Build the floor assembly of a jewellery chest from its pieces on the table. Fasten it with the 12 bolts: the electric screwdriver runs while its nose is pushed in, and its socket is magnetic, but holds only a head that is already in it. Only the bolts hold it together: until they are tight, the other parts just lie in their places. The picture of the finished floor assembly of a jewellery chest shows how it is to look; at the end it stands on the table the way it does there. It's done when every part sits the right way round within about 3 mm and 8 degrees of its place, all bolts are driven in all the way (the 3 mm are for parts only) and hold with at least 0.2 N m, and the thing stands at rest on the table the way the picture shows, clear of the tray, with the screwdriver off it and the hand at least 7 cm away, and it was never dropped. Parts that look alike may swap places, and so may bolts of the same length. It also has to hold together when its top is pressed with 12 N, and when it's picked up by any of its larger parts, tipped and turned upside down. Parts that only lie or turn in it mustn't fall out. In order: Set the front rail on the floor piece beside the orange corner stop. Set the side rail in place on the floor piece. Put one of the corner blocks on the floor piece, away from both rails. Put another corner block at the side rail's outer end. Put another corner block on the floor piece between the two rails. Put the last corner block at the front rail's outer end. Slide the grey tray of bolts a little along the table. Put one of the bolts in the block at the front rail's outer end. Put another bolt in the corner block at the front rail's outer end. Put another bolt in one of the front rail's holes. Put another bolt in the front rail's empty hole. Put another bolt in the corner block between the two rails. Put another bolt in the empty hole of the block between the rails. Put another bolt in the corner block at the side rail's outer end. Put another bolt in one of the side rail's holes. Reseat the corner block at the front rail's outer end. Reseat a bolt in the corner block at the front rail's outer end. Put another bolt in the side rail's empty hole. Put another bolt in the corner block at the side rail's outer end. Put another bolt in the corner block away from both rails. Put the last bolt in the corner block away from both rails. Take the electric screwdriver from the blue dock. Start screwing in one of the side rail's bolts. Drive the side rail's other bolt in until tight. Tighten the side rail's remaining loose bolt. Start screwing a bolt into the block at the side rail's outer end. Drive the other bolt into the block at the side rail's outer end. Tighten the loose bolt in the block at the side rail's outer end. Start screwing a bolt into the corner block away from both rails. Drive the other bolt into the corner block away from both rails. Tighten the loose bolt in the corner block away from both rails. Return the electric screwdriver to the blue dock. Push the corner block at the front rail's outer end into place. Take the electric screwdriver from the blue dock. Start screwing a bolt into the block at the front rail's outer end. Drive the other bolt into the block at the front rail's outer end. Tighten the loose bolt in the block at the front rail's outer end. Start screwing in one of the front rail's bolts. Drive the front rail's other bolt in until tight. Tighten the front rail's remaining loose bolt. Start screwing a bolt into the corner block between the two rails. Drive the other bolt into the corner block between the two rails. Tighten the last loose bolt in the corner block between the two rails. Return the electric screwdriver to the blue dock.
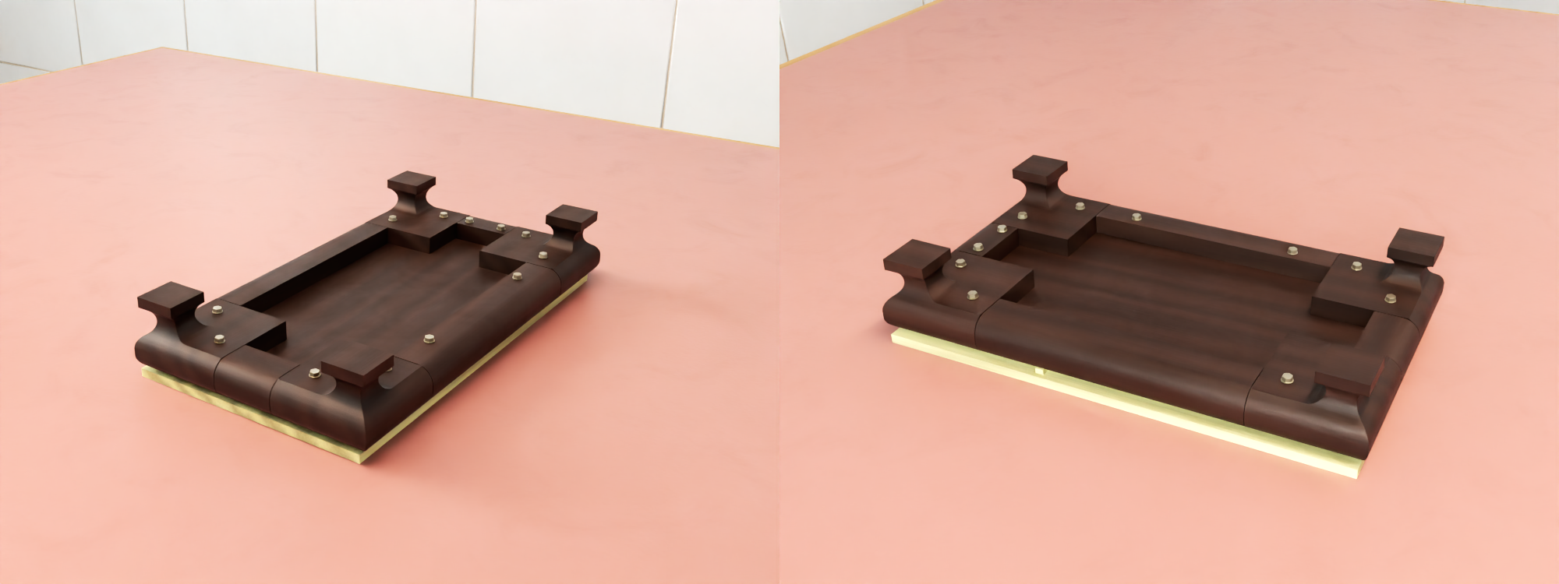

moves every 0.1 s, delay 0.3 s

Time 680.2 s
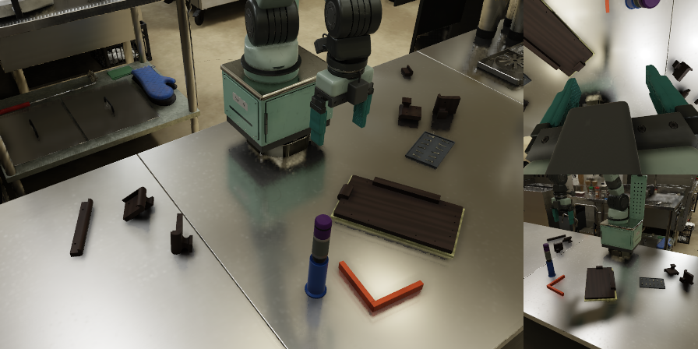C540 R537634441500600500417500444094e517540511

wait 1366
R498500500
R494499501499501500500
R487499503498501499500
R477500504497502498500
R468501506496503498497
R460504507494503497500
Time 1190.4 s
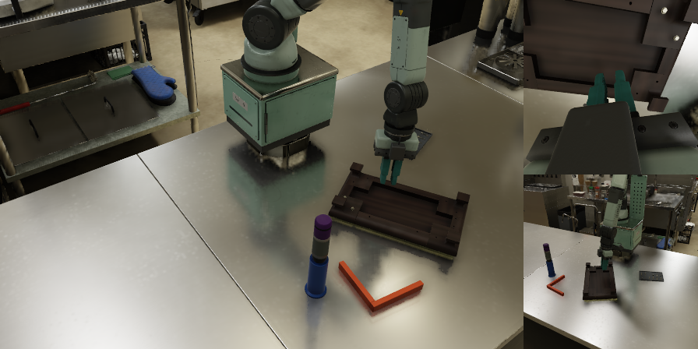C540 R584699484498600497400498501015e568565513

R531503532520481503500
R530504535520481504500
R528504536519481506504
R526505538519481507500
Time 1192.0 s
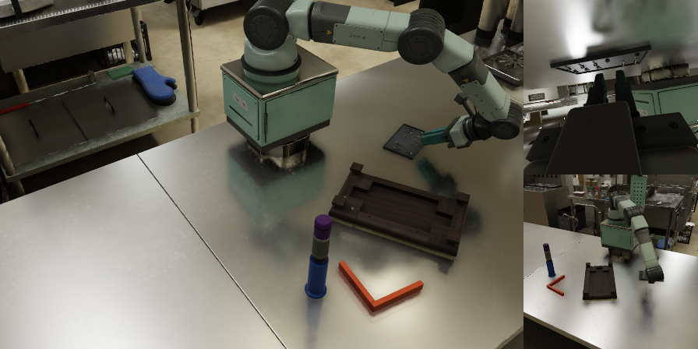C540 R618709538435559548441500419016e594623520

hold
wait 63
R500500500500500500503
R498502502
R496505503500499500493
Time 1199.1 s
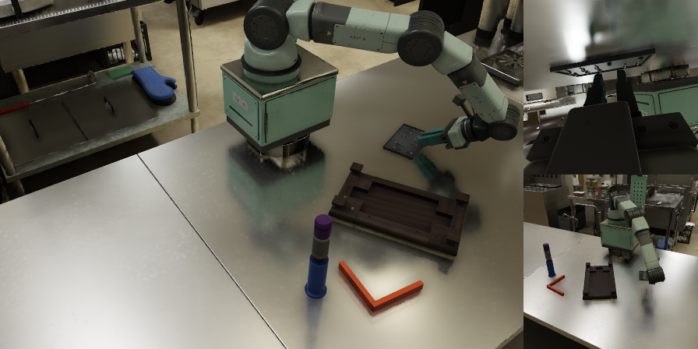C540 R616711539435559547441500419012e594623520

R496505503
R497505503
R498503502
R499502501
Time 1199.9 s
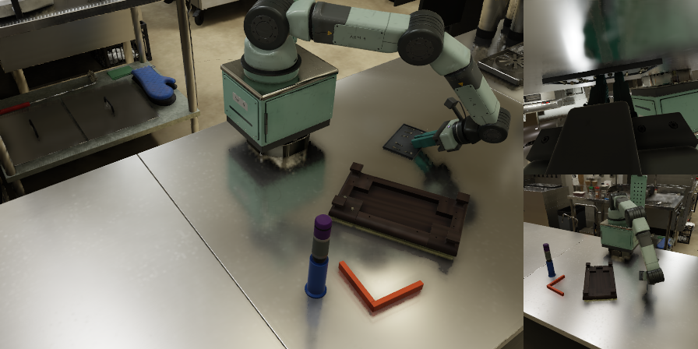C540 R613715541434559547442500419012e594623521

hold
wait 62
R500498499
R499494498
R497489493498501497500
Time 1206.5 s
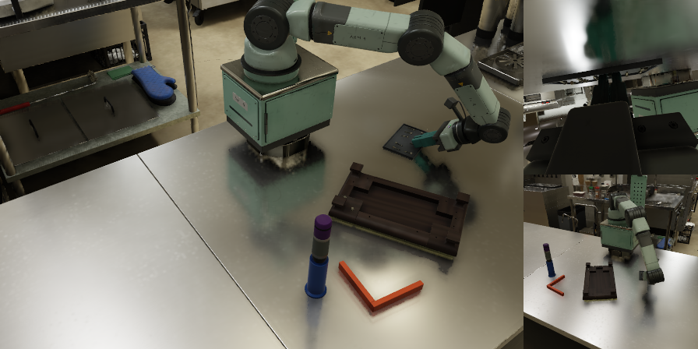C540 R613715541434559547442500419006e594623521

R495484486496503494500
R492481476493505491500
R487481466489507488500
R484484459487508485500
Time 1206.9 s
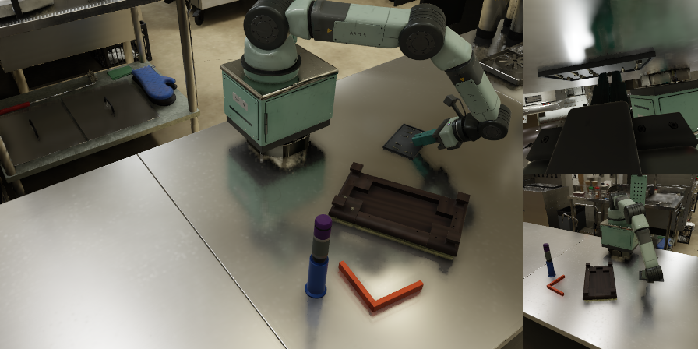C540 R612710538438563547440500420006e593614518

R481487455485509484500
R479491455484509485500
R477492454483509485500
R475494453482510484500
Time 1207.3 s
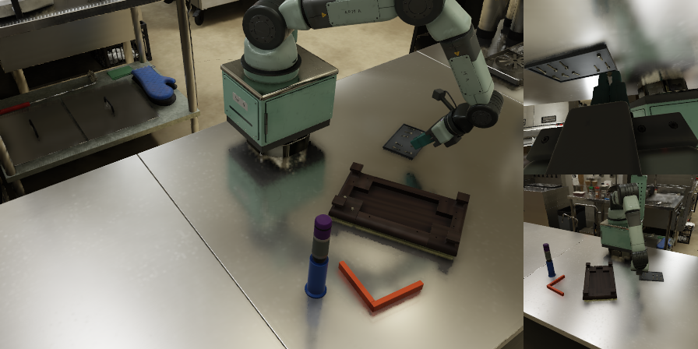C540 R606704521460583539431500428006e583589511

R474496453481510485500
R473496454480510486500
R471497454480510486500
R469498456479510487500
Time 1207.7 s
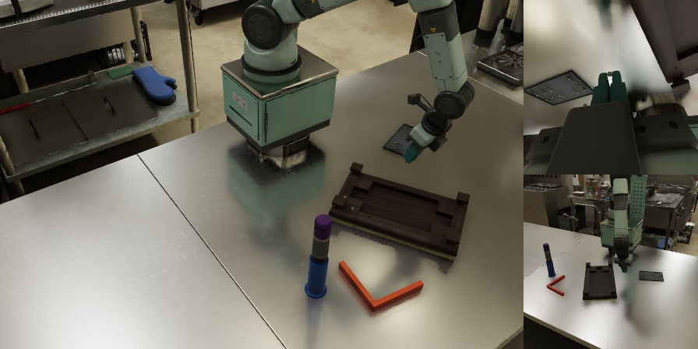C540 R594701497489598516420500441006e571572508

R468499457478510488500
R466501457478510489500
R464504458477510490500
R468506465479509491500
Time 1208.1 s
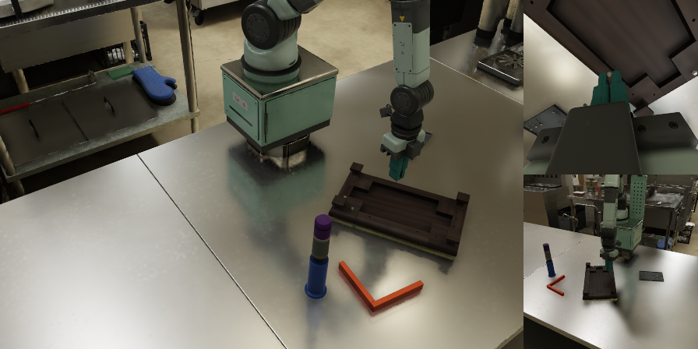C540 R580700478508598485411501454006e562564505

R473507472483507493500
R480507480488505495500
R488506488492503497500
R495503494496502499500
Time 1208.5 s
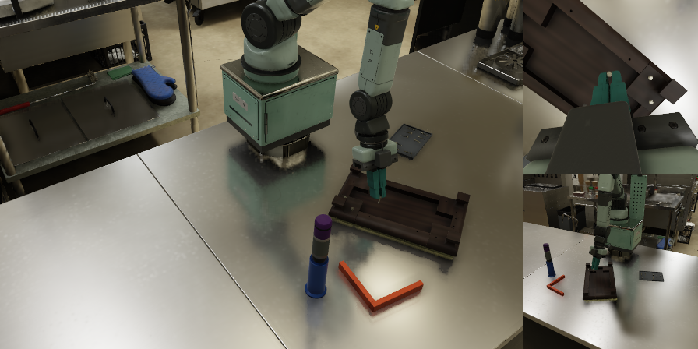C540 R567702464517589458407501464006e561568498

hold
R500501500
hold
hold
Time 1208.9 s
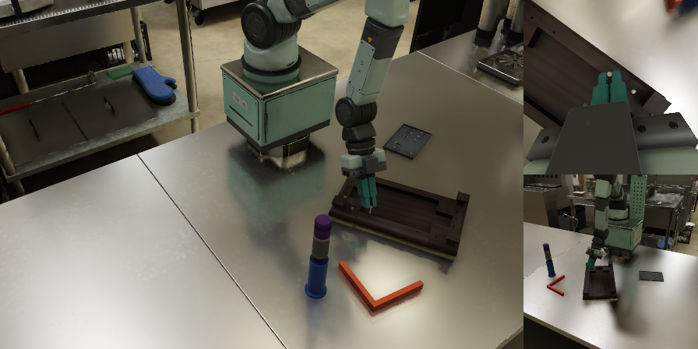C540 R565703461517586452406501467006e561572495

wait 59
R501502500500500499500
R501504500
R500504500500501500500
R500504500
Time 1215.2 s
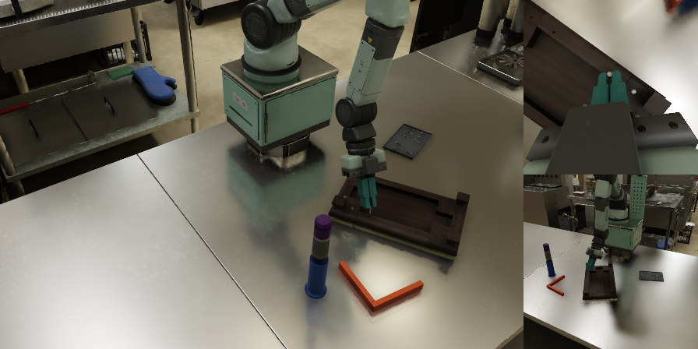C540 R565704461518586453406501467006e562572495

R500504500500502500500
R501503500500502500500
R501502500500502500500
R500501500500502500500
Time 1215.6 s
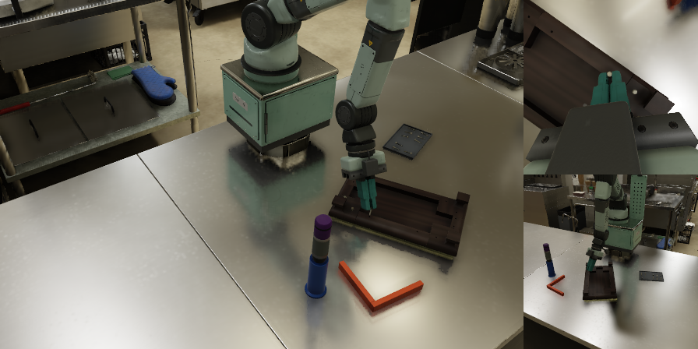C540 R565706461517586452405501468006e563574494

R500501500500502500500
R500501500500502500500
R500502500500502500500
hold
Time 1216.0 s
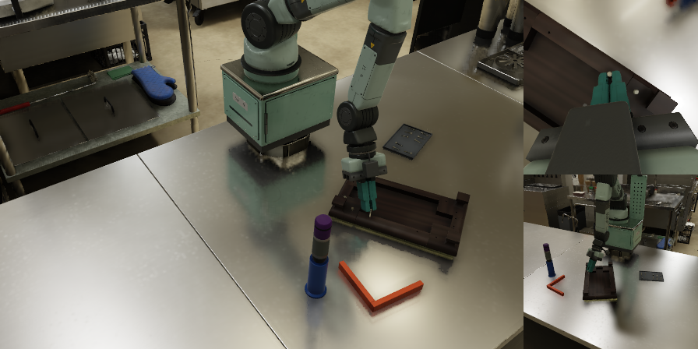C540 R565706461516586452404501471006e564575495

hold
hold
hold
hold
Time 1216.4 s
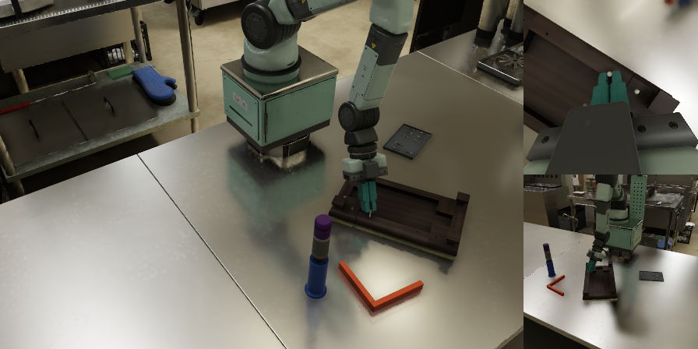C540 R565707461515586452404501473006e564575495

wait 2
R500501500
R500502500
hold
R500501500
R500501500
hold
R500500500500500500514
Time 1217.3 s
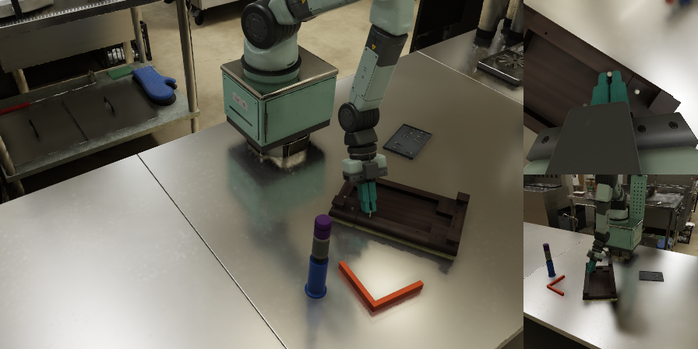C540 R565708461515586452404501473006e565576495

R500500500500500500505
hold
hold
hold
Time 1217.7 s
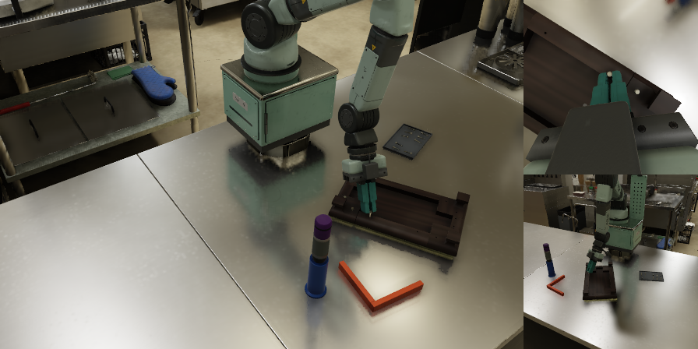C540 R565708461515586452404501473020e565576495

hold
hold
hold
hold
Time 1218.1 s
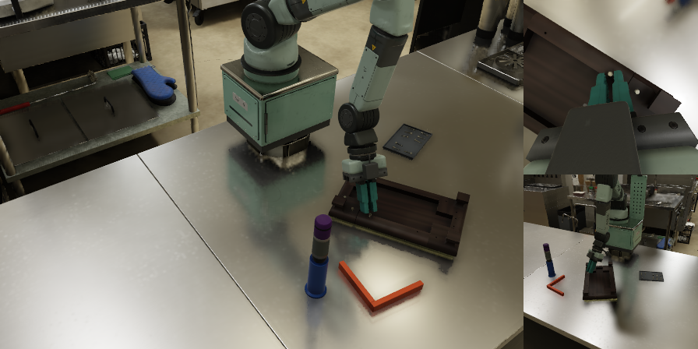C540 R565708461515586452404501473011e565576495

hold
hold
hold
hold
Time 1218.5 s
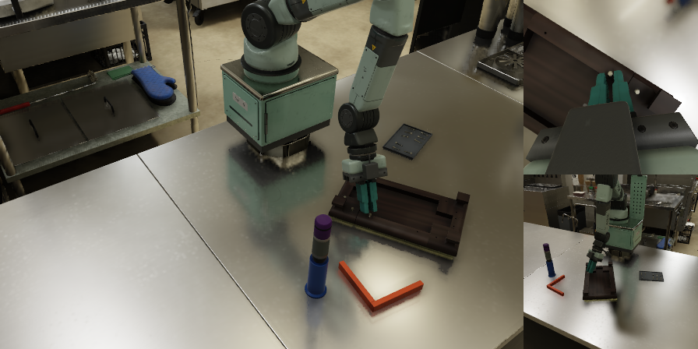C540 R565708461515586452404501473011e565576495

hold
hold
hold
hold
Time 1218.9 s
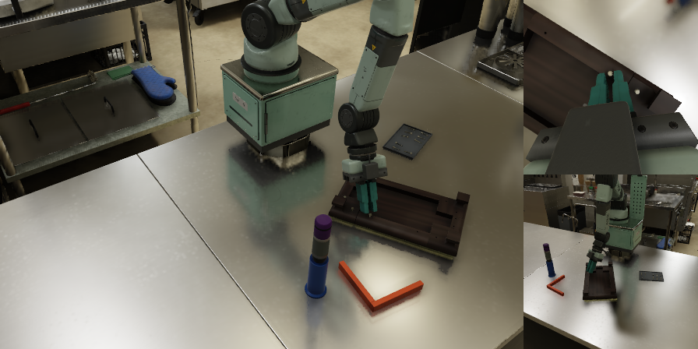C540 R565708461515586452404501473011e565576495

hold
hold
hold
hold
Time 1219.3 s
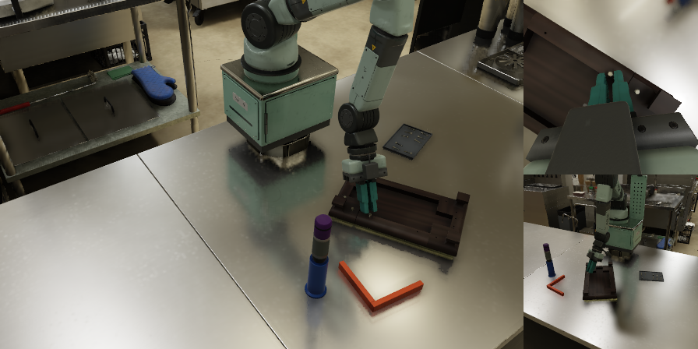C540 R565708461515586452404501473011e565576495

hold
hold
hold
hold
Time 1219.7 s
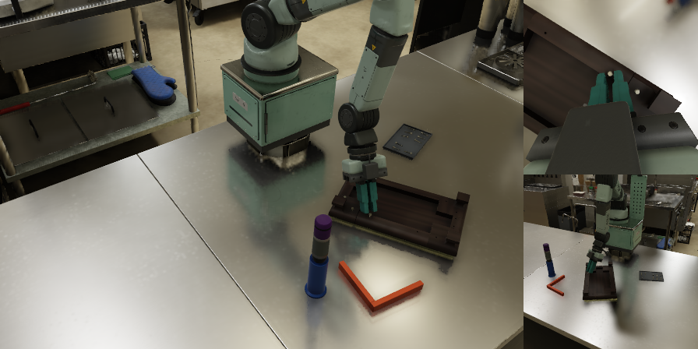C540 R565708461515586452404501473011e565576495

hold
hold
hold
hold
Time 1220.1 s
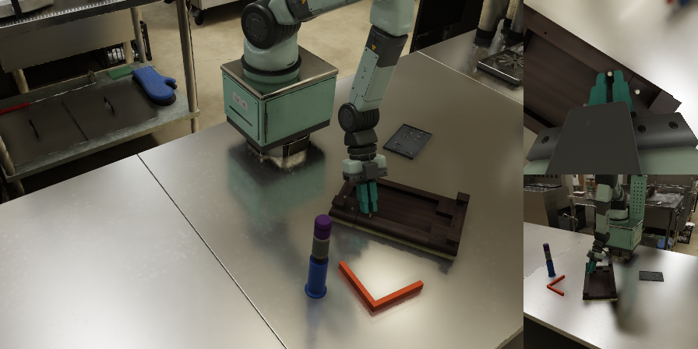C540 R565708461515586452404501473011e565576495

hold
hold
hold
hold
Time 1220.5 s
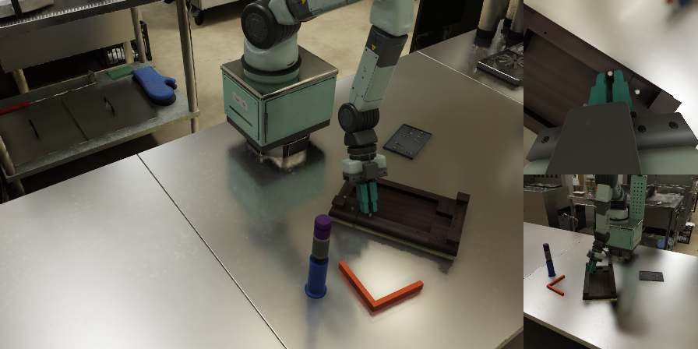C540 R565708461515586452404501473011e565576495

hold
hold
hold
hold
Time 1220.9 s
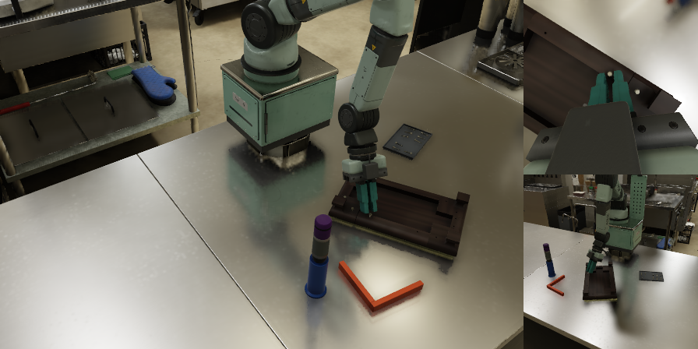C540 R565708461515586452404501473011e565576495

hold
hold
hold
hold
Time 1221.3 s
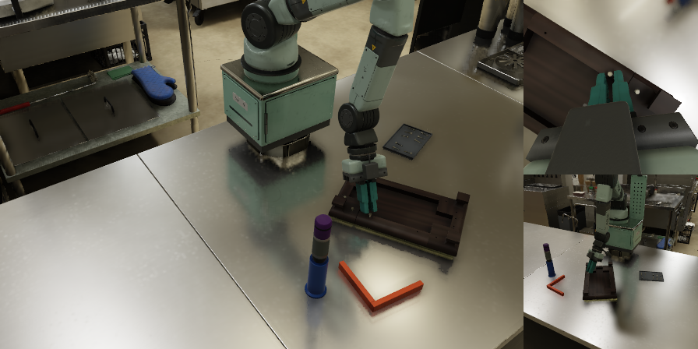C540 R565708461515586452404501473011e565576495

hold
hold
hold
hold
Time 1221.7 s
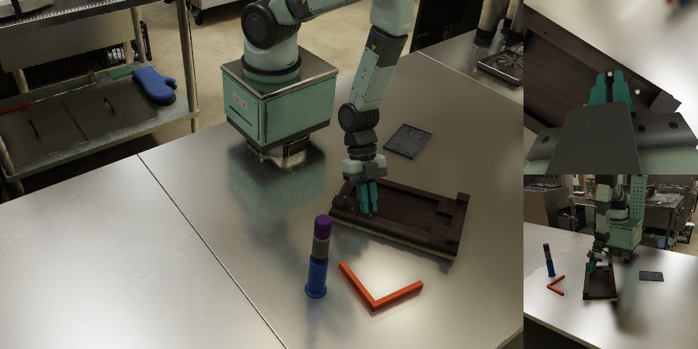C540 R565708461515586452404501473011e565576495

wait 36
R500498500
R500495502
R504491506503499501500
R510487512506497502500
R519485519510494503500
R527487527515492505504
